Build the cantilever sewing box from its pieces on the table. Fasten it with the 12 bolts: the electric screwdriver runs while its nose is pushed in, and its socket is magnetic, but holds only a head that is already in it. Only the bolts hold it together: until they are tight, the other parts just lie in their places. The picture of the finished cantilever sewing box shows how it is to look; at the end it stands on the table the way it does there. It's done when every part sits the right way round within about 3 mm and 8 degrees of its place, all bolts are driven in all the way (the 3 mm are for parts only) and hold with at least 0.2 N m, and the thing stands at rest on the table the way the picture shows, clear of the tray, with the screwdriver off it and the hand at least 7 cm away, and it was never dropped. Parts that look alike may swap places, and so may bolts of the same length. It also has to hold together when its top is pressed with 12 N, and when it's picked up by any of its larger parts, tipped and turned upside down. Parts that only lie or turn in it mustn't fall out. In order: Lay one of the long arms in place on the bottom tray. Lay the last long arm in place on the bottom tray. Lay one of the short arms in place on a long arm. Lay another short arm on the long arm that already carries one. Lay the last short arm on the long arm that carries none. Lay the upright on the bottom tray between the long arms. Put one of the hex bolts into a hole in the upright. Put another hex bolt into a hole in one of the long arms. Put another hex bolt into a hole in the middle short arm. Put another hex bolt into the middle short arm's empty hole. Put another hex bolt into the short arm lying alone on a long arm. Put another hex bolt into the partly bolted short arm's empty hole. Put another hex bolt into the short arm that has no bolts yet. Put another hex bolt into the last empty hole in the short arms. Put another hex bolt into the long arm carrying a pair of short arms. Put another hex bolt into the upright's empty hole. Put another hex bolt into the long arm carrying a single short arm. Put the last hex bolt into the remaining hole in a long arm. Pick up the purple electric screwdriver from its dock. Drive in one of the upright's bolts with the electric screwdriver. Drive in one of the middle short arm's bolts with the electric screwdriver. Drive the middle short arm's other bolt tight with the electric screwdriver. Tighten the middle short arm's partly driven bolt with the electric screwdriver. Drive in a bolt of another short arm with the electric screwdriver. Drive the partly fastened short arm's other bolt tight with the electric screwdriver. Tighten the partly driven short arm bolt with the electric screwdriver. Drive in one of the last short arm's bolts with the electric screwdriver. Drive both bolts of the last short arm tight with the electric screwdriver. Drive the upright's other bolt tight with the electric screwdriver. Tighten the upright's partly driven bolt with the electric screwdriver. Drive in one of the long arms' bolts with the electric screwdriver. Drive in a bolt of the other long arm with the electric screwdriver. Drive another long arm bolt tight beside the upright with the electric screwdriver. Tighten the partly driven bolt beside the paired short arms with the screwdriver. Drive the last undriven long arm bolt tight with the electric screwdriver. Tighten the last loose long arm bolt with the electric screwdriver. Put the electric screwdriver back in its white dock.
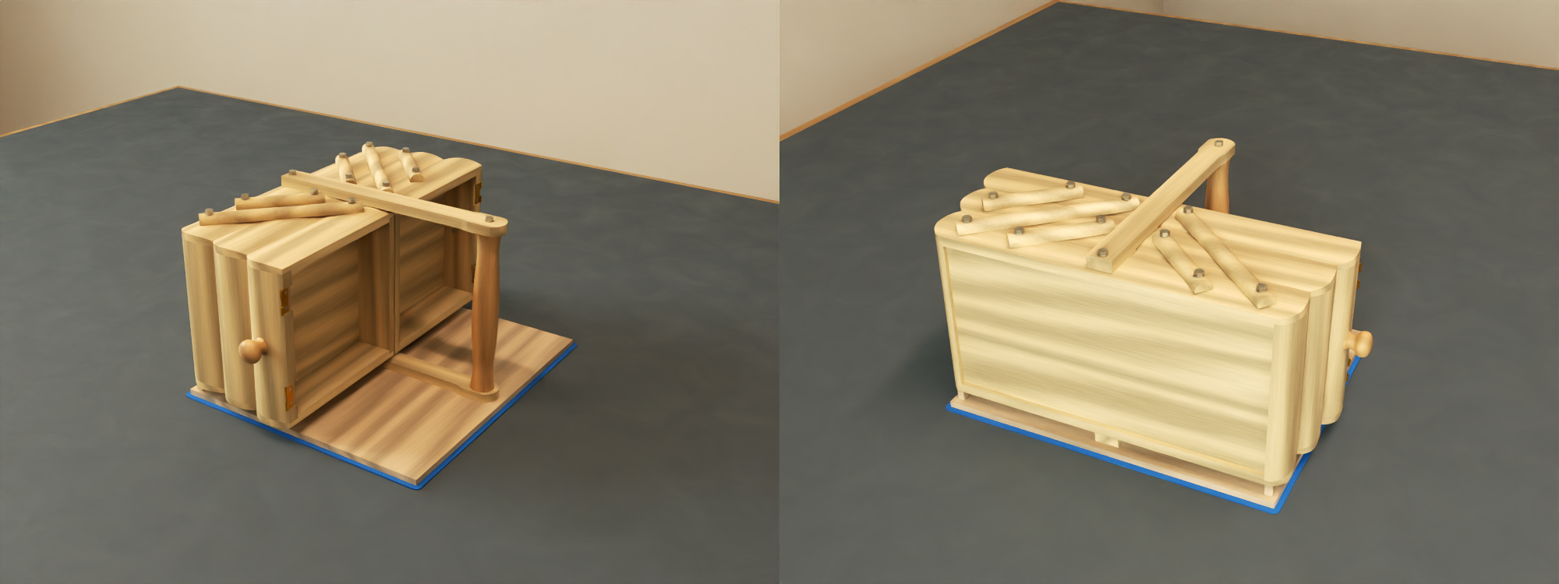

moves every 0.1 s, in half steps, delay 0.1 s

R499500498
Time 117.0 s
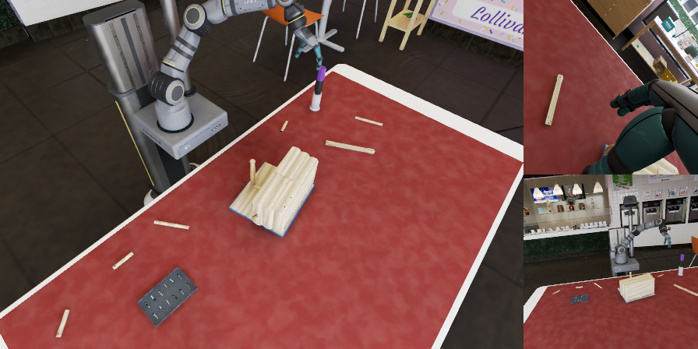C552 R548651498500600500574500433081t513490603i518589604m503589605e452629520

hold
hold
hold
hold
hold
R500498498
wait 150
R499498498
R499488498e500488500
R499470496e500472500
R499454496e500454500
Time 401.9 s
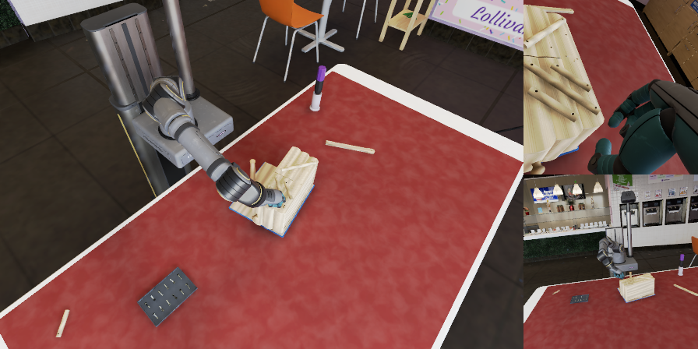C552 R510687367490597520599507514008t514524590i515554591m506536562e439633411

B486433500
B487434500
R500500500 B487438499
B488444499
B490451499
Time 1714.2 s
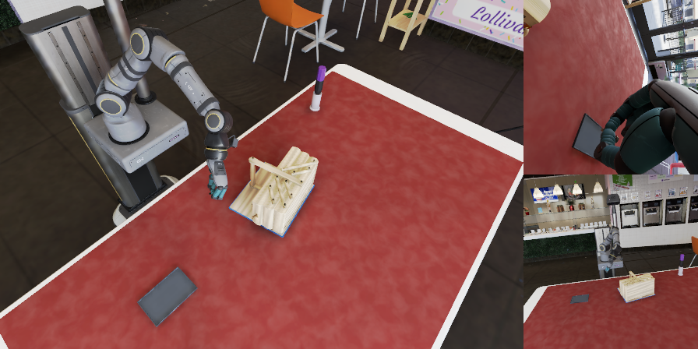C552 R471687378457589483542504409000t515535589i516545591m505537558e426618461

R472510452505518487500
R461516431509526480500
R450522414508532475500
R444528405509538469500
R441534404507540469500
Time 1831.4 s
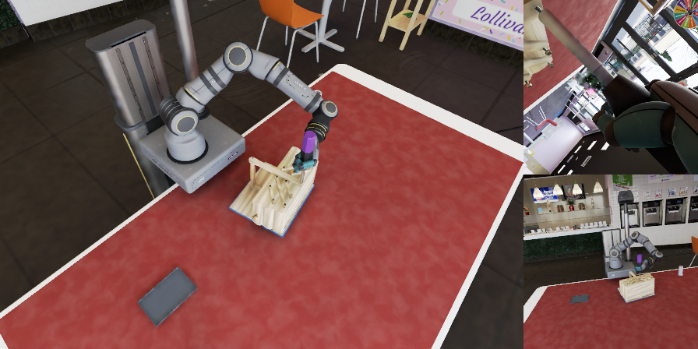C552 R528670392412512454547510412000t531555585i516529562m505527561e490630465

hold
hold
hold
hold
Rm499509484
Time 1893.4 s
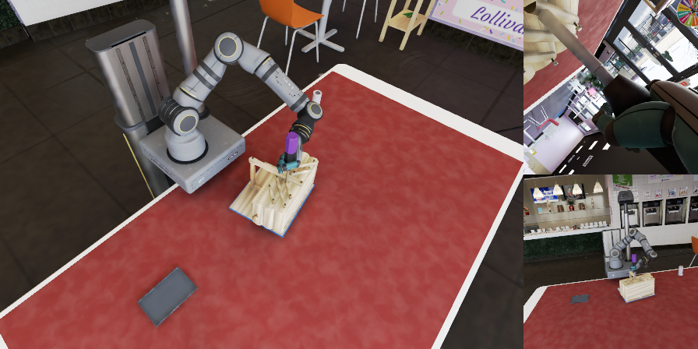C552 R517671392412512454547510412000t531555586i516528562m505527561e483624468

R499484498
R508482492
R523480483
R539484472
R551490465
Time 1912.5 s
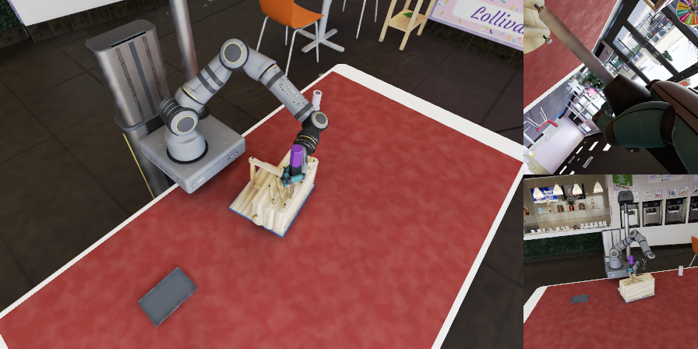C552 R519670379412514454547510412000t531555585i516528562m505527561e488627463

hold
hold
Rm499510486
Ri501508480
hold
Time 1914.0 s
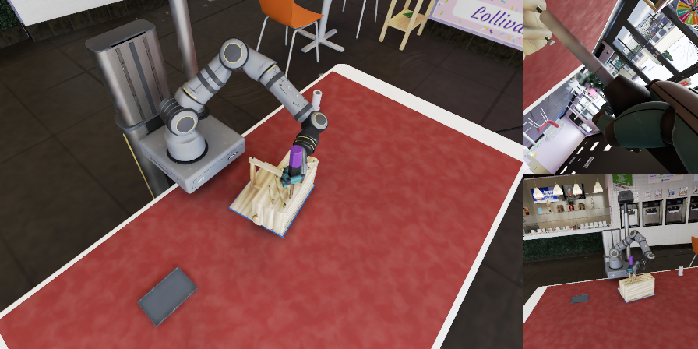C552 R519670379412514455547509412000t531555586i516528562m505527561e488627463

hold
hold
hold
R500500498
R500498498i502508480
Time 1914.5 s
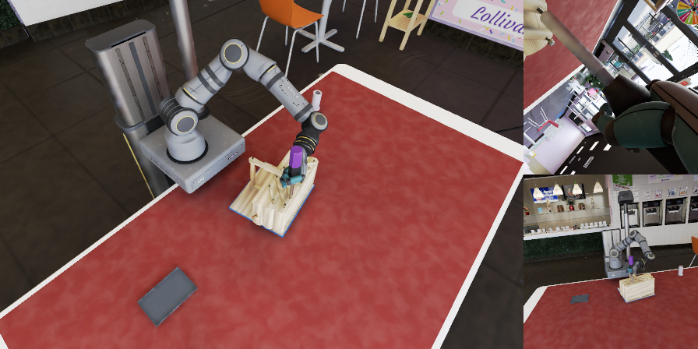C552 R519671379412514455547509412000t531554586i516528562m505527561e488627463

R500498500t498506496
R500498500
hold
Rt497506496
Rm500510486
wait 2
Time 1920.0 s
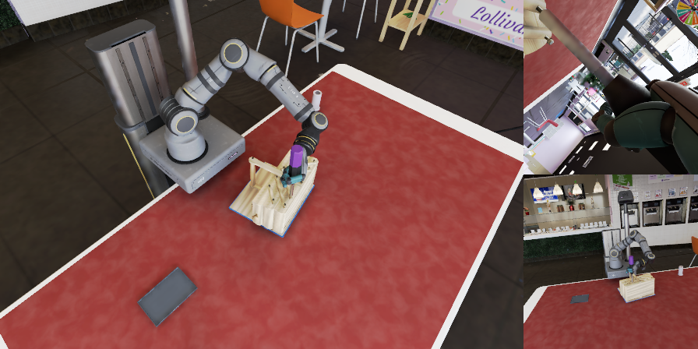C552 R519670379412513454547510412000t531555586i516528562m505527561e488627463

R499506498
R499508496t497507496
Rm500510486
hold
hold
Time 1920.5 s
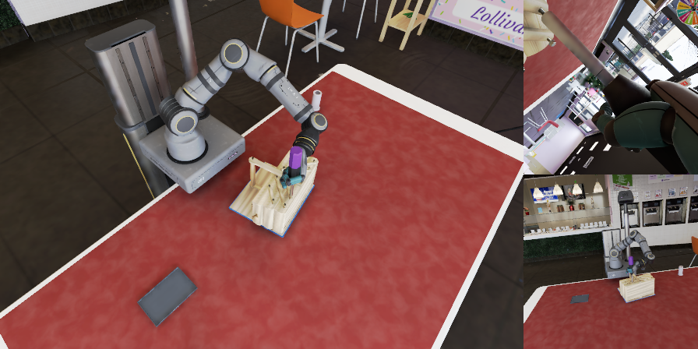C552 R519671379412514454547509412000t531555586i516528562m505527561e488627463

hold
hold
hold
hold
Rm499510486
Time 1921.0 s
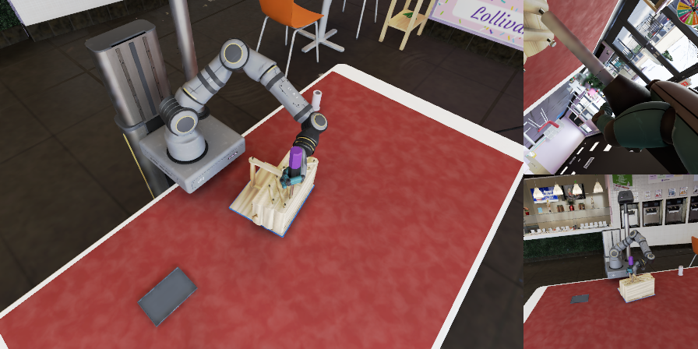C552 R519671379412514454547510412000t531555586i516528562m505527561e488627463

hold
hold
hold
hold
Rm500510486
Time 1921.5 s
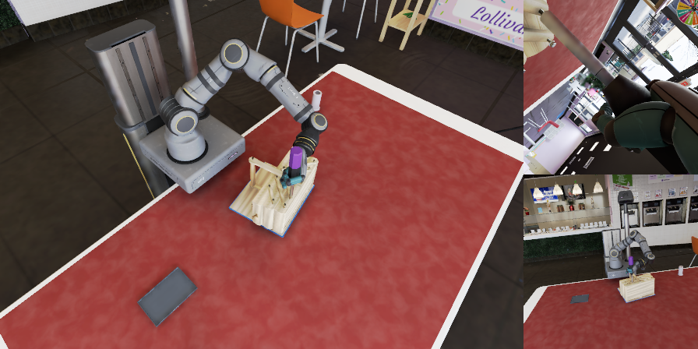C552 R519671379412514454547510412000t531555586i516528562m504528561e488627463

R499498498i501508481
R500496498t498507495
R500496500m501510486
hold
R498498500
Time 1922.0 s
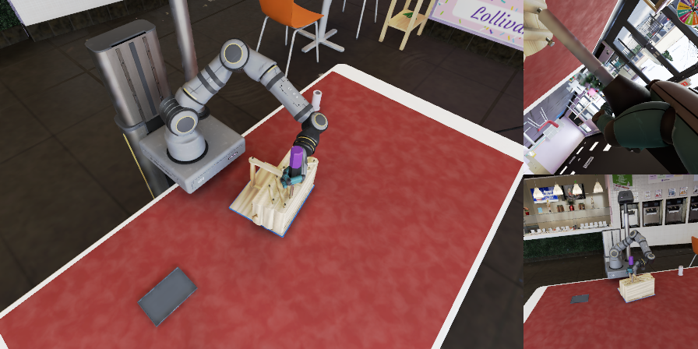C552 R519671379412514454547510412000t531555585i516528562m505527561e488627463

R499498498
hold
hold
Rt497506496
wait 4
Rt498506497m500510486
hold
hold
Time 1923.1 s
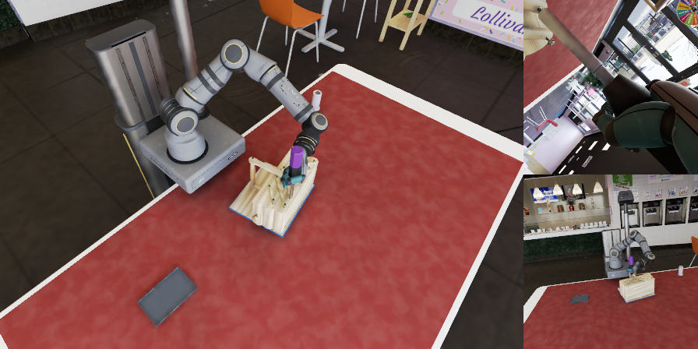C552 R519670379412513454547510412000t531555585i516528562m505528561e488627463

hold
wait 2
Rm499510486
Ri502508481
hold
hold
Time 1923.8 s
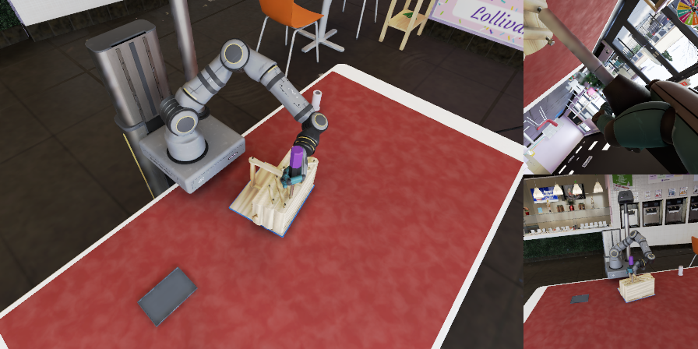C552 R519670379412513454547510412000t531555586i516528562m504528561e488627463

hold
hold
Rm500510486
hold
hold
hold
hold
Rm501510486
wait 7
Rm500510486
hold
hold
Rm499510486
hold
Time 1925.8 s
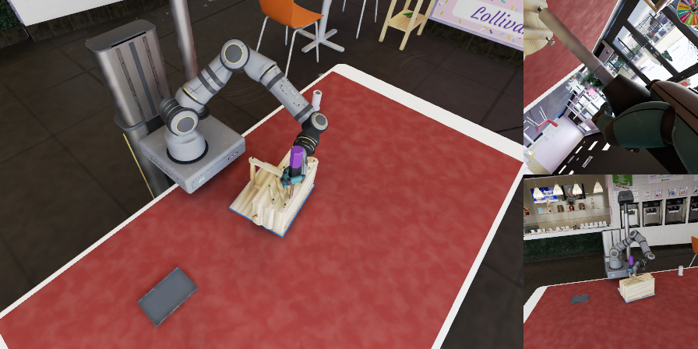C552 R519670379412513454547510412000t531555586i516528562m505527561e488627463

Ri501508481
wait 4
Rt497506497
hold
Rm500510486
hold
hold
Rt497507496m501510486
R499502498
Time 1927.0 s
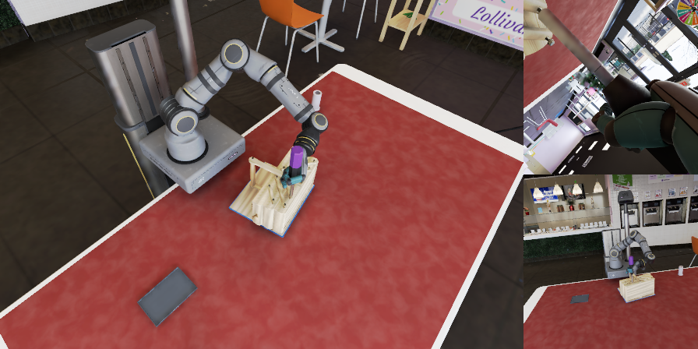C552 R519670379412513454547510412000t531554586i516528562m504528561e488627463

R497504497
hold
R497506497
R497508497
hold
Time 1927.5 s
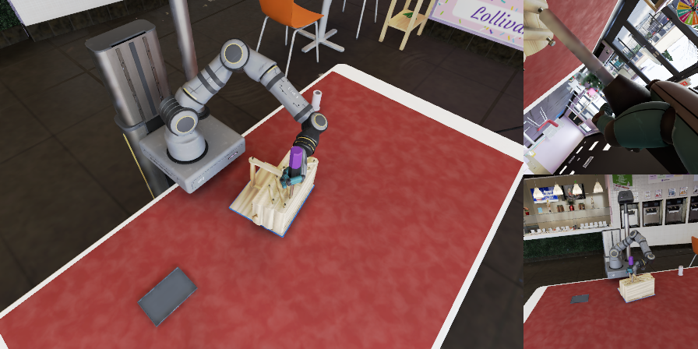C552 R519671379412514454547509412000t530555586i516528562m505528561e488627463

R499508498t498507495
hold
hold
Rm500510485
R498504500
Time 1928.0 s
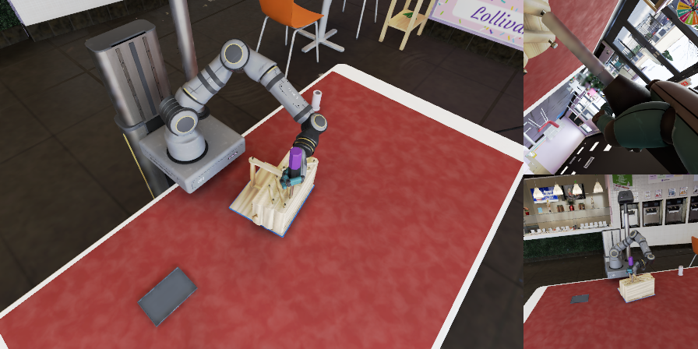C552 R519672379412514454547509412000t531555585i516528562m505528561e488627463

Ri502508481
hold
hold
hold
R500504498
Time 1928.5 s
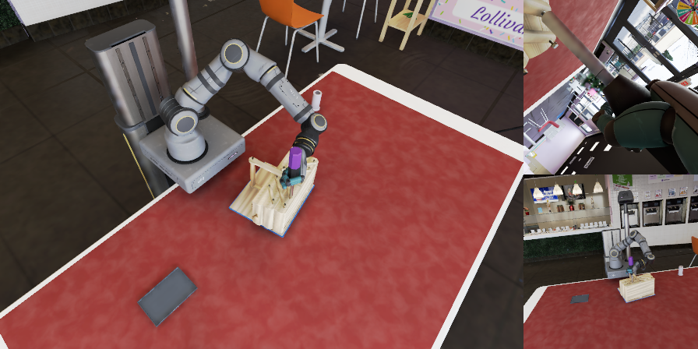C552 R519672379412514454547509412000t531555585i516528562m505527561e488627463

hold
hold
hold
hold
hold
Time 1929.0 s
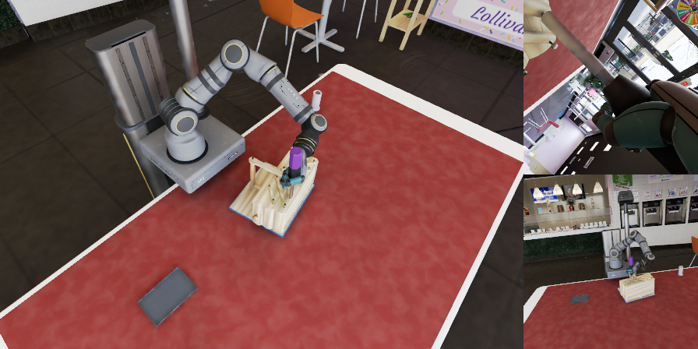C552 R519672379412514454547509412000t531555585i516528562m505527561e488627463

Rm499510486
R499504498
hold
R499506498
Rm500510486
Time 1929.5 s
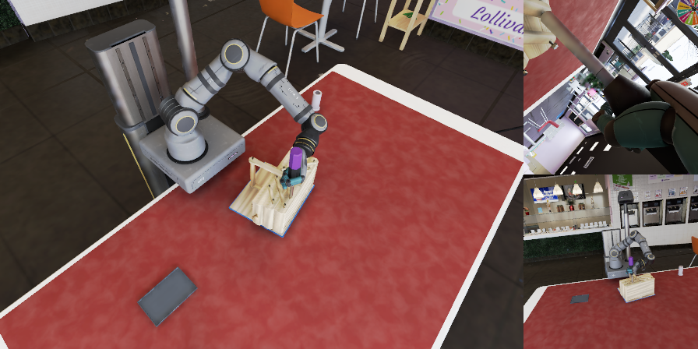C552 R519672379412514454547509412000t531555585i516528562m504527561e488627463

hold
hold
hold
Rt497506497m501510486
R499504498
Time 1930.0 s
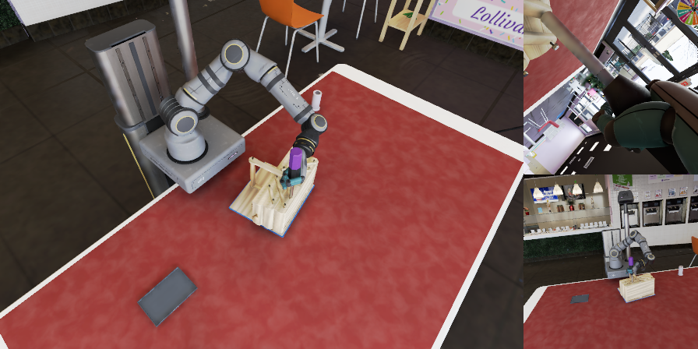C552 R519672379412514454547509412000t531555585i516528562m504527561e488627463

hold
hold
hold
R499504498
hold
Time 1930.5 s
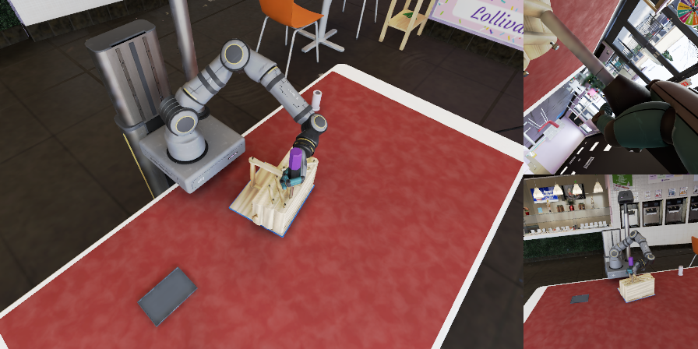C552 R519672379412514454547510412000t531555586i516528562m505527561e488627463

Rt498506496
hold
R498504500
hold
hold
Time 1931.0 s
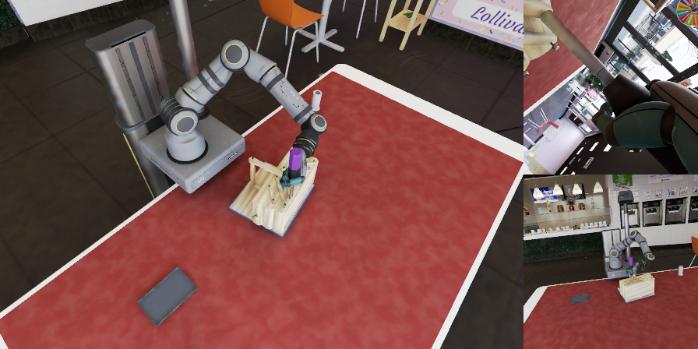C552 R519672379412514454547509412000t531555586i516528562m505528561e488627463

Rm500510485
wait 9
Rm499510485
hold
hold
hold
hold
Rm500510486
hold
hold
Rt497507496
Rm501510486
hold
hold
hold
hold
hold
Ri501508480
hold
hold
hold
hold
Rm500510486
hold
hold
hold
hold
hold
hold
hold
hold
Rm499510486
hold
hold
Ri502508481
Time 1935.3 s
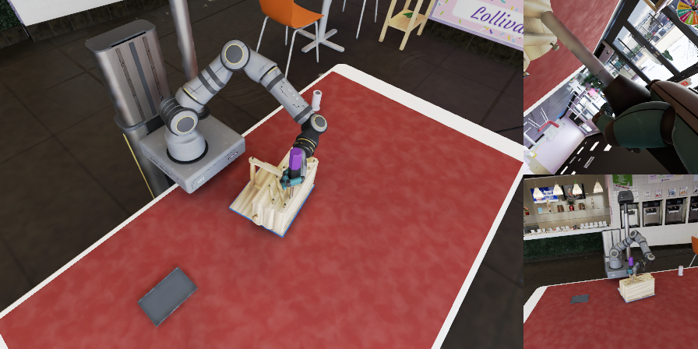C552 R519672379412514455547509412000t531555586i516528562m504528561e489628463

hold
Rm500510486
hold
Rm501510486
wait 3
Rt498507495
hold
R500500498
R503496497
R503494497t498506496
hold
R502496499
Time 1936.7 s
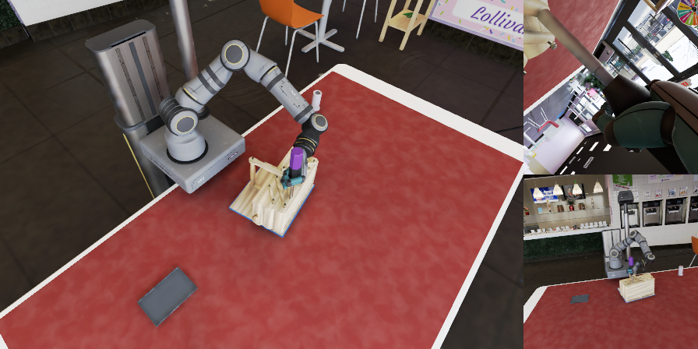C552 R519672379412514454547510412000t531555585i516528562m505528561e488627463

hold
R500494498t498506497
hold
R498490500
R496486499
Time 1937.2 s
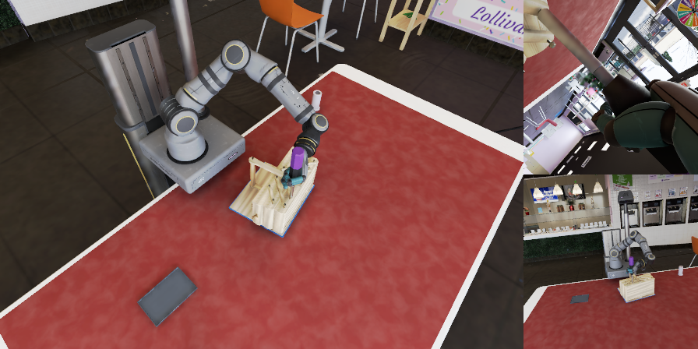C552 R519671379412512454547510412000t531555585i516528562m505528561e489628463

R497480505
R494474515
R491478537
R485486556
R484494560m499510486
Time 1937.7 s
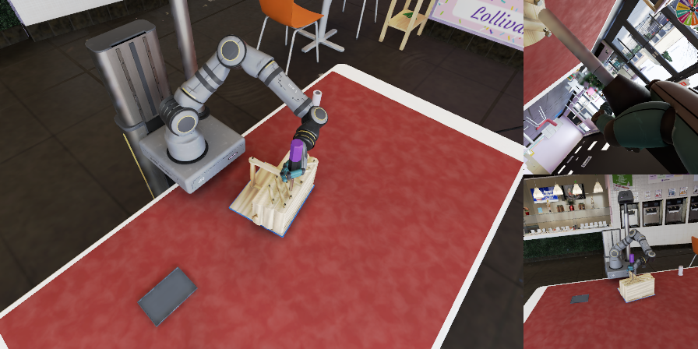C552 R518667383412513454547510412000t531555586i516528562m505528561e486625464

R486498552
R492500533
hold
Rt497507496
hold
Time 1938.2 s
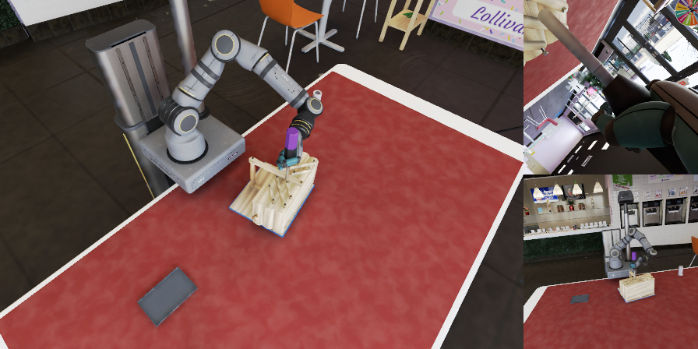C552 R516667392412513454547510412000t531555586i516528562m504528561e481622468

R499498498m500510486
hold
hold
hold
Ri501508481m501510486
hold
hold
hold
hold
hold
hold
hold
Rm500510486
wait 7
Rm499510486
hold
hold
hold
hold
Rm500510486
hold
hold
Rm501510486
hold
Rt497507495
hold
hold
hold
Ri502508481
hold
hold
hold
Rt497506497
hold
Rm500510486
hold
Rt498507496
R499504498
R499512498
R500516498
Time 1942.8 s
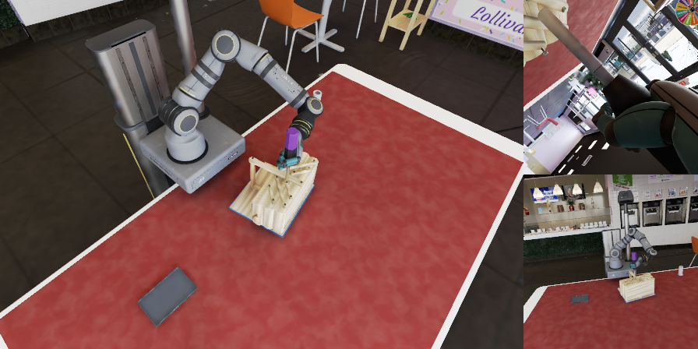C552 R516667392412513454547510412000t531555586i516528562m505528561e481623468

R500514498
R500512498m499510486
R499508498
R499506498
R498504500
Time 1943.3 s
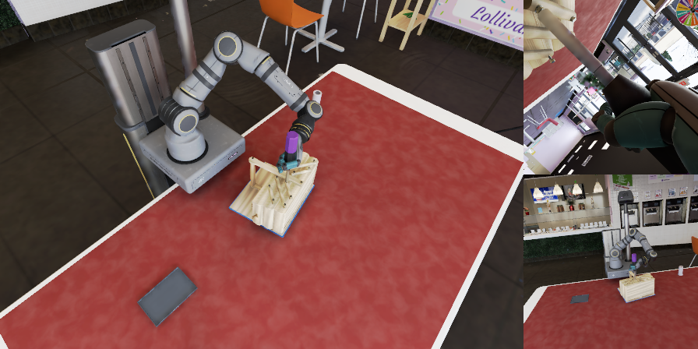C552 R516670392412512454547510412000t531555586i516528562m504528561e483624468

R498504500
R499504498m500510486
R499506498
R499508498
R499510498m501510486
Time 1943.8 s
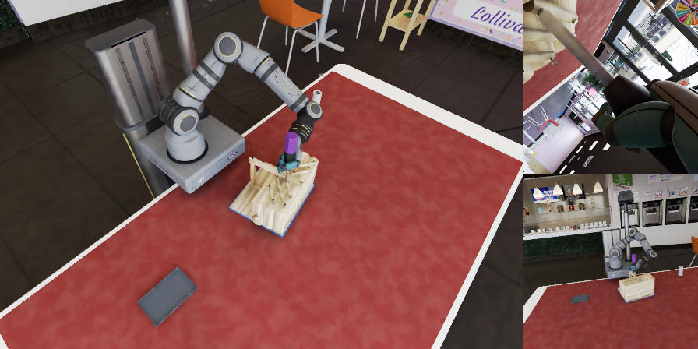C552 R516671392412513454547510412000t531555586i516528562m504528561e483624468

R499510498
R499508498
R499506498
hold
hold
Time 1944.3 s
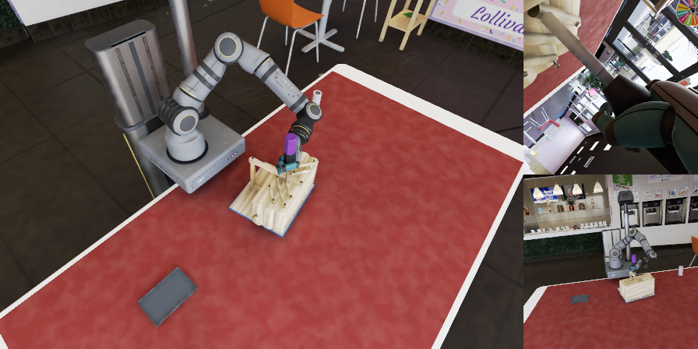C552 R516672392412514454547509412000t531555586i516528562m505528561e483624468

hold
R499504498
Rt497507495
hold
hold
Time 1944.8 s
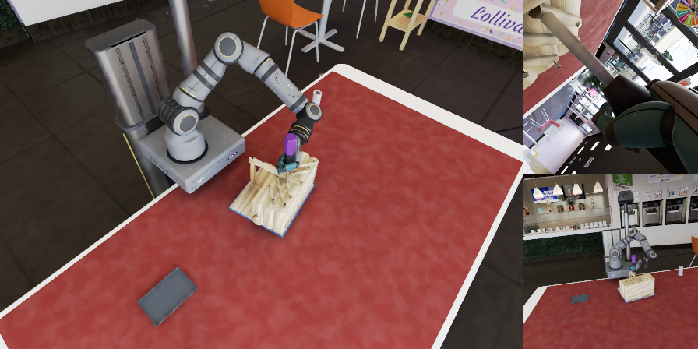C552 R516672392412514454547509412000t531555586i516528562m505528561e483624468

hold
hold
R499504498
Rt498507496
hold
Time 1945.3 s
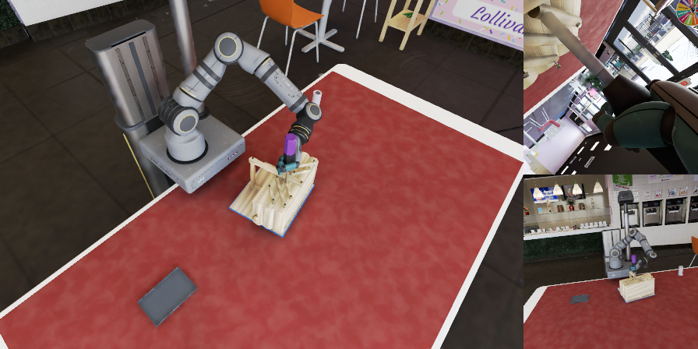C552 R516672392412514454547509412000t531555585i516528562m505528561e483624468

hold
R499504498i501508480
hold
Rm500510485
hold
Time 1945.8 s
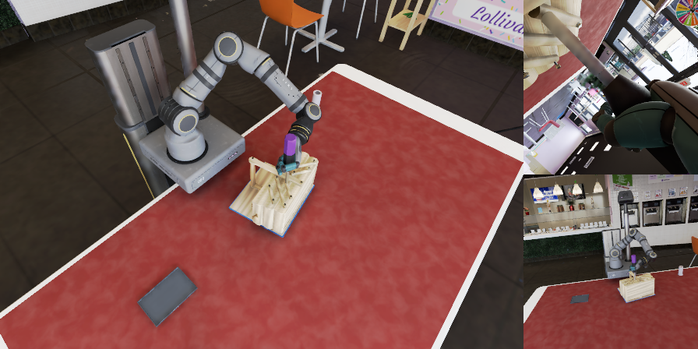C552 R516672392412514454547509412000t531555585i516528562m505528561e483624468

hold
hold
hold
hold
hold
hold
Rt497507496
hold
hold
hold
hold
hold
hold
Ri502508480
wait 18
Ri502508481
Rt498507495
hold
hold
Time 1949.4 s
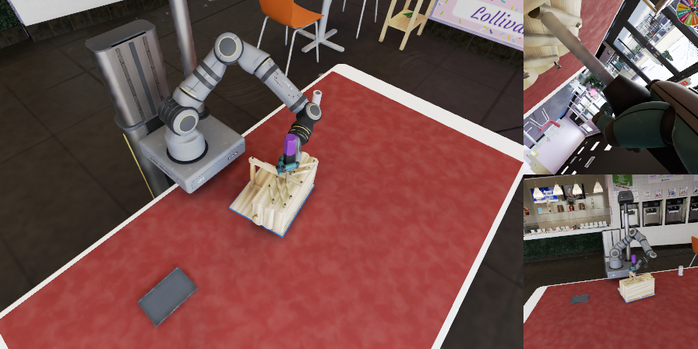C552 R516672392412514454547509412000t531555585i516528562m505528561e483624468

hold
Rt498507496
hold
hold
hold
Rm499510485
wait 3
Rm500510485
hold
hold
Rm501510485
hold
hold
Rt497508496
hold
R500500498
R502496499t497508495
R502494499
hold
R500496498m500510486
R500496498
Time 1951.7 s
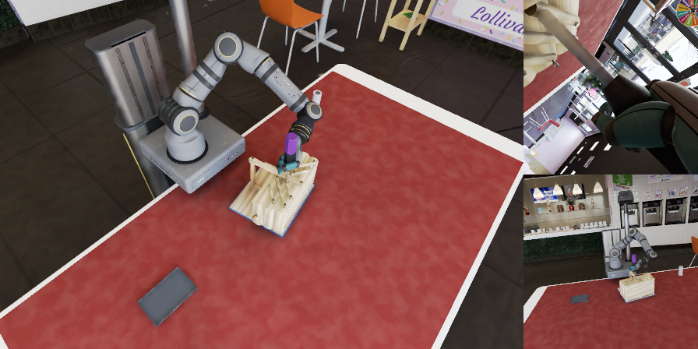C552 R516672392412514454547510412000t531555586i516528562m505527561e483624468

Ri501508480
R500494498
R500492498
R498488500
R494480499t497508494
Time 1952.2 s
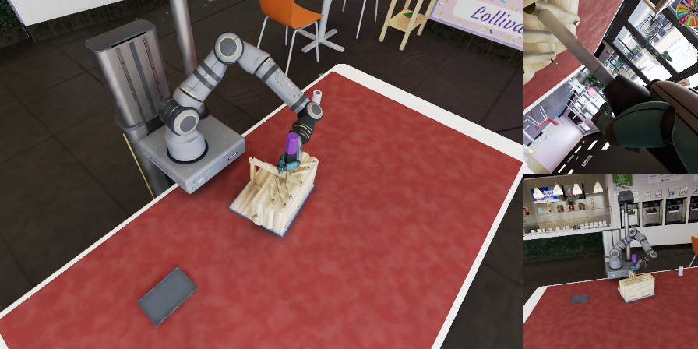C552 R517671392412512454547510412000t531555586i516528562m505528561e483625468

R490474500
R479476501
R469484503500500500500
R472492504
hold
